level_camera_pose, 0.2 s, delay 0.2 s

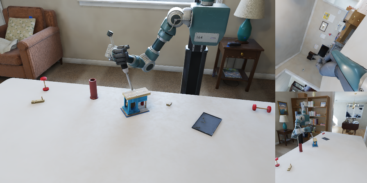R -22 348 946, 84 -28 -47, -50 -6 -86, 0, tips 35 65 102, 21 41 65, 5 40 66, -9 33 65, -21 30 63. Base. Camera 662, 1 51 86, 100 -1 0
R495587487584472453450494414000t500500500i500500500m500500500r500500500l500500500 B500500500

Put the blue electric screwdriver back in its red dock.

R495586486584472453450494414000t498502498i501505490m500505487r499507485l499511484
